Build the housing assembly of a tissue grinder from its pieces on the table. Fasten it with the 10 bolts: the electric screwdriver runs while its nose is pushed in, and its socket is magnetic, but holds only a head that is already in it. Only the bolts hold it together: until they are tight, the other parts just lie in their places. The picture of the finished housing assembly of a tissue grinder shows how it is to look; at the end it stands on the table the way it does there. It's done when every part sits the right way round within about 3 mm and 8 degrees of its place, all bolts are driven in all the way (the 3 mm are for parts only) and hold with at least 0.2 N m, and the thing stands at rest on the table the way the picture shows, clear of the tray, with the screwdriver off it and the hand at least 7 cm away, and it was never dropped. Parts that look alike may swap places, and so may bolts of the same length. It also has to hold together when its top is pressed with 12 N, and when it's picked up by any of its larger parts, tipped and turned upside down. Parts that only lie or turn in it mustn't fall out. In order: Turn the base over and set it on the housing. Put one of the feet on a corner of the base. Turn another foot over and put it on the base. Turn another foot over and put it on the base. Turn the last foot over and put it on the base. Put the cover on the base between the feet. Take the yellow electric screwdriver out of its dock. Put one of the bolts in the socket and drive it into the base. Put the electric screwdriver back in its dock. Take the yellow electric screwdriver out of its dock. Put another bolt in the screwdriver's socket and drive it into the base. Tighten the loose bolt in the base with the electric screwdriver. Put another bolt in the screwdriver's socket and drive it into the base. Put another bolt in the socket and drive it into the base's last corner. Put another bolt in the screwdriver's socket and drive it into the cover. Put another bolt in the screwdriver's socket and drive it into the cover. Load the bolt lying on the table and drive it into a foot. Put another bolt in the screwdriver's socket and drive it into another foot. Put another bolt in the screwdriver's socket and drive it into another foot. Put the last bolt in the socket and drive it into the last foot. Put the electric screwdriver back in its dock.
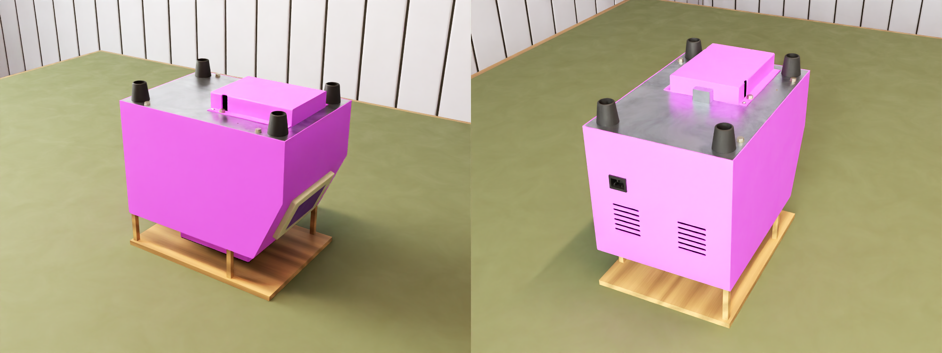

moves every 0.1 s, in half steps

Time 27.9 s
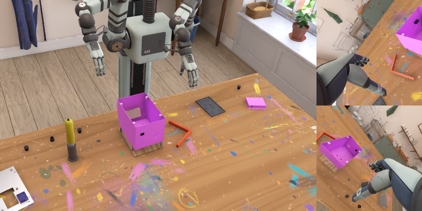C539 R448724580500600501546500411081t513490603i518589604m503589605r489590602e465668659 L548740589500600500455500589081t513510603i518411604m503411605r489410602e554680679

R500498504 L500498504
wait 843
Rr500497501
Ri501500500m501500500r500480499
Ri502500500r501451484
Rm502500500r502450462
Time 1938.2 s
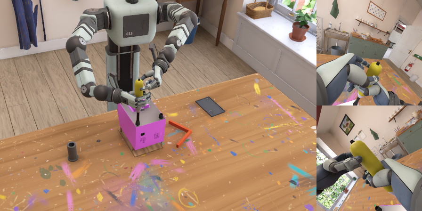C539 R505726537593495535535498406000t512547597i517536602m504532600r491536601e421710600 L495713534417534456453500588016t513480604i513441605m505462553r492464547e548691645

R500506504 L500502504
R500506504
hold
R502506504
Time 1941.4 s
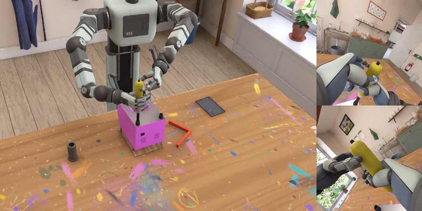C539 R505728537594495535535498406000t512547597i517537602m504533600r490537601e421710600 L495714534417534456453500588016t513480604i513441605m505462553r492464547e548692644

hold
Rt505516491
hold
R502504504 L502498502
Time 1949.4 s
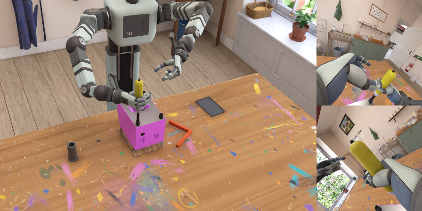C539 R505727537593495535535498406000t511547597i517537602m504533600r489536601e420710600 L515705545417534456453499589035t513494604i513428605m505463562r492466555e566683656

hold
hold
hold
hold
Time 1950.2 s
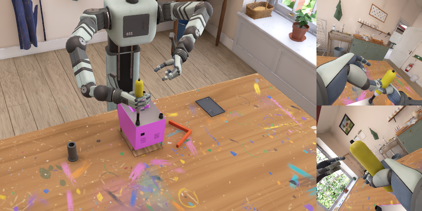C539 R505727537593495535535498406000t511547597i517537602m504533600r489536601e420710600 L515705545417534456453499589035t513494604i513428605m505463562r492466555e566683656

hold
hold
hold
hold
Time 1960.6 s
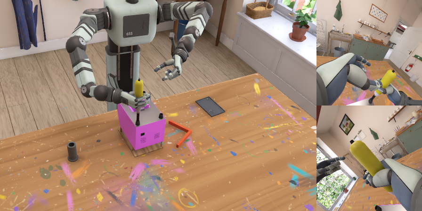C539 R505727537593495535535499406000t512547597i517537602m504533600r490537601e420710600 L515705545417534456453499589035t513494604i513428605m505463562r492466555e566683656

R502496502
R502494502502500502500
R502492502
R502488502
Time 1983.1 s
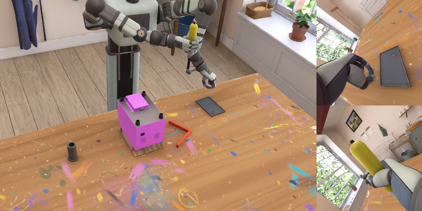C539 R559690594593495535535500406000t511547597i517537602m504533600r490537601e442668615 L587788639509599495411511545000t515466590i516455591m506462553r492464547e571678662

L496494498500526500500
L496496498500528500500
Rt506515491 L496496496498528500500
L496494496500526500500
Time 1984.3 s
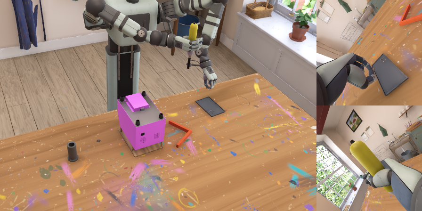C539 R559690594593495535535500406000t511547597i517537602m504532600r490537601e442668615 L586785636505599490448511585000t516466590i517456591m506462553r492464547e590678691

L496496498500522500500
L496494498500522500500i500505496
L496494496500522500500
L496494496498520502500
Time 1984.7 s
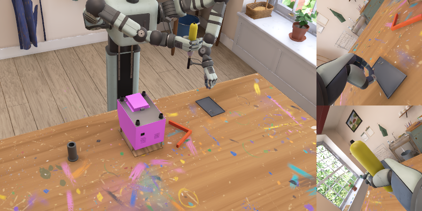C539 R559690594593495535535500406000t511547597i517537602m504532600r490537601e442668615 L586785636504599490463511592000t516466590i516456591m506462553r492464547e593679697

L495492494499516506500
L493488489497510510500
L490486485496506517500
L488484481494500523500
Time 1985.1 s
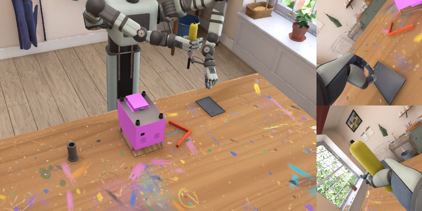C539 R559690594593495535535500406000t511547597i517537602m504532600r490537601e442668615 L584783633495599487470510595000t516466590i516456591m506462553r492464547e594679700

L487480477493496525500
L487478477493496527500
L489478477493496527500
L489480477491494527500
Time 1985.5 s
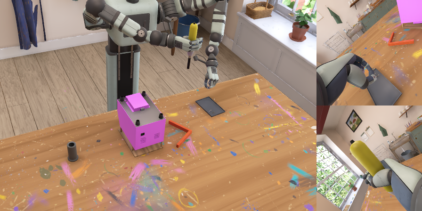C539 R559690594593495535535500406000t511547597i517537602m504532600r490537601e442668615 L582779627476595482466509594000t516466590i516456591m506462553r492464547e595680703

L487482477491494527500t500496498
L487482477493496527500
L487482477493496525500
L487482477490496523500
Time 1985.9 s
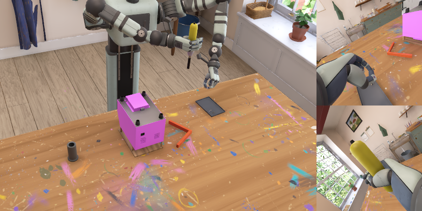C539 R559690594593495535535500406000t511547597i517537602m504532600r490537601e442668615 L579775622458587475461507592000t516466590i516456591m506462553r492464547e596684704

L488482479490496523500
L488484481492496523500
L490486483492496521500
L490484481490496521500
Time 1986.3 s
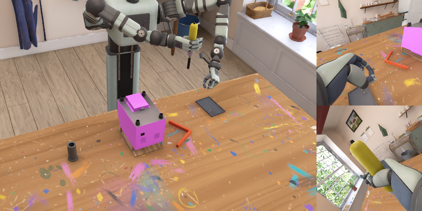C539 R559690594593495535535500406000t511547597i517537602m504532600r490537601e442668615 L577772617445577469457506590000t516466590i516456591m506462553r492464547e598688705

L488484481490496521500
L488486483492496521500
L490486483492496521500
L490486483492496519500
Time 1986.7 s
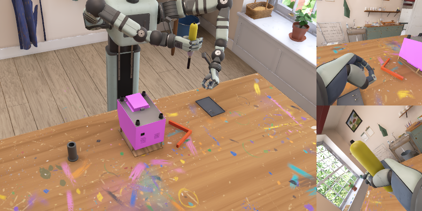C539 R559690594593495535535500406000t511547597i517537602m504532600r490537601e442668615 L575768612434565463454504588000t516466590i516456591m506462553r492464547e599692705

L488486483492498517500t499496498
L488486483492498517500
L490488485492496519500
L490488485490496519500
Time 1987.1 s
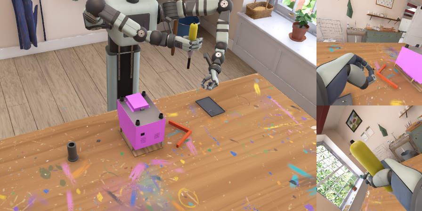C539 R559690594593495535535500406000t511547597i517537602m504532600r490537601e442668615 L572765608427554458451503587000t516466590i516456591m506462553r492464547e600696703

L488486485490496517500
L488486485492498517500
L488486485492498517500
L488488483490498517500
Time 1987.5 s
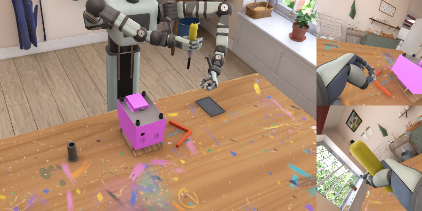C539 R559690594593495535535500406000t511547597i517537602m504532600r490537601e442668615 L571763604422540453449502586000t516466590i516456591m506462553r492464547e601700701

L488488483490496517500
L488488485490496517500
L488486485490498517500
L488488483490498517500
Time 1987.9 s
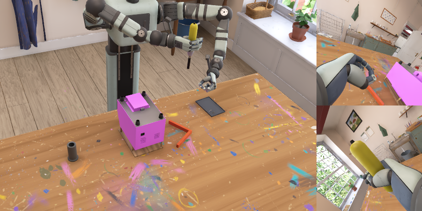C539 R559690594593495535535500406000t511547597i517537602m504532600r490537601e442668615 L568760600418526449447501585000t516466590i516456591m506462553r492464547e600705697

L488488483490496517500
L488488485492496517500
L488486485492498515500
L488486485490498515500
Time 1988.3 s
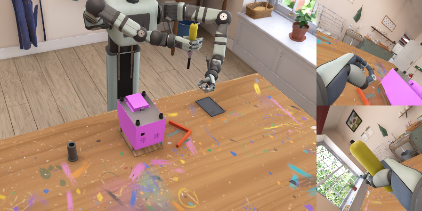C539 R559690594593495535535500406000t511547597i517537602m504532600r490537601e442668615 L567757597417514446446500584000t516466590i516456591m506462553r492464547e600709694

L488488485490496515500
L488490485490496515500
L490488485490498515500
L488488485489498513500
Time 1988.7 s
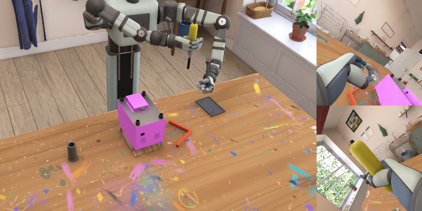C539 R559690594593495535535500406000t511547597i517537602m504532600r490537601e442668615 L565755593417498444444500583000t516466590i516456591m506462553r492464547e598714689

L489488487489498513500
L489490487492498515500
Ri498487493 L489490487492496515500
L489490489491496513500
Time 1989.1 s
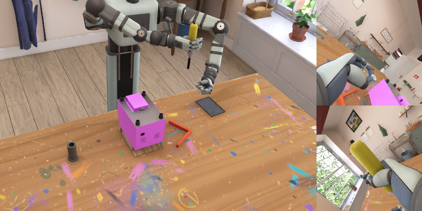C539 R559690594593495535535500406000t512547597i517537602m504532600r490537601e442668615 L563752589419486443442500582000t516466590i516456591m506462553r492464547e597719685

L491492491493498509500
L493494495495500507500
Rt506514492 L496494496496500504500
hold
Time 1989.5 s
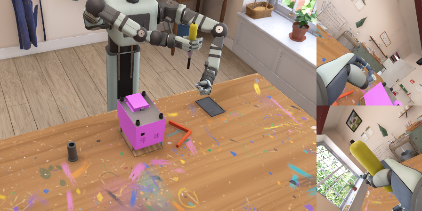C539 R559690594593495535535500406000t512547597i518537602m504532600r490537601e442668615 L562751588421479443442500581000t516466590i516456591m506462553r492464547e595722683

hold
L496498502
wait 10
Lt499496498
hold
hold
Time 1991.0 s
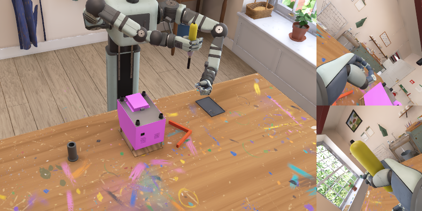C539 R559690594593495535535500406000t512547597i518537602m504532600r490537601e442668615 L562751588421478443442500581000t515466590i516456591m506462553r492464547e595722683

hold
hold
hold
hold
hold
hold
hold
hold
hold
hold
Ri498486492
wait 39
Ri498487493
hold
hold
hold
hold
hold
hold
hold
hold
hold
hold
hold
hold
hold
hold
hold
hold
hold
hold
hold
hold
hold
hold
Rt507514493
hold
hold
Rt507514492
hold
hold
hold
hold
hold
hold
hold
hold
hold
hold
hold
hold
hold
hold
hold
hold
hold
hold
hold
hold
hold
hold
Rr500499499
hold
Ri498486492
hold
Rr499500500
hold
hold
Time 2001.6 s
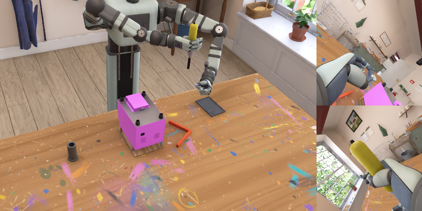C539 R559690594593495535535500406000t512547597i517537602m504532600r489538601e442668615 L562751588421478443442500581000t515466590i516456591m506462553r492464547e595722683

Rr500500501
hold
Rr501499500
Rr501497499
hold
hold
hold
hold
hold
hold
Rt506514493r501498499
hold
hold
Rt506514492i498487493
Rr500498499
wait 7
Li501506496
R498500502t505517490i498485492r501497499
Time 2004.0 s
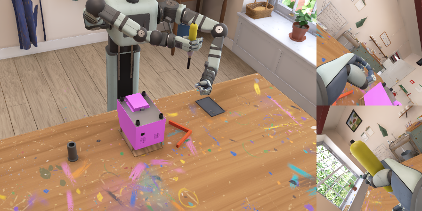C539 R559690594593495535535500406000t512547597i518537602m504532600r490537601e442668615 L562751588421478443442500581000t515466590i516456591m506462553r492464547e595722683

R502508500500502502500
R508522497500506502500
R515536494500508500500
R521546492498510500500
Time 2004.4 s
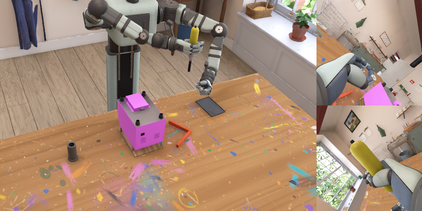C539 R561695593595495532532500405000t511547597i517538603m504532600r490536601e445671614 L562751588421479443442500581000t515466590i516456591m506462553r492464547e595722683

R523550489500510502500
R521552492500510502500
R519550494500512500500
R517540494498510500500
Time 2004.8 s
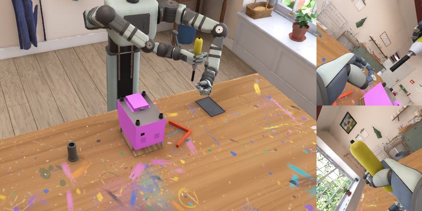C539 R567707590597495524524501403000t511547597i517538603m504532600r490536601e454678612 L562751587421479443442500581000t515466590i516456591m506462553r492464547e595722683

R512528497498506502500
R506516497500504502500
hold
R496498502
